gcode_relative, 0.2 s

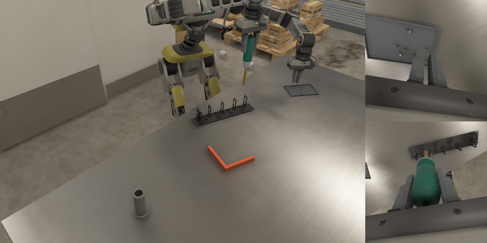R 499 0 1090, 0 1 -100, 1 -100 -1, 36. L 448 350 833, 0 -2 -100, -31 -95 2, 8. Base. Camera 1400 -678 1590, -72 32 -62, 40 92 0

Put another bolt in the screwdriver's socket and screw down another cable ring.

T1 G91 G1 X0.0 Y0.0 Z0.0 A0.0 B0.0 C0.0 S26.1
T2 G91 G1 X-4.9 Y1.1 Z0.1 A0.2 B0.3 C19.5 S9.0
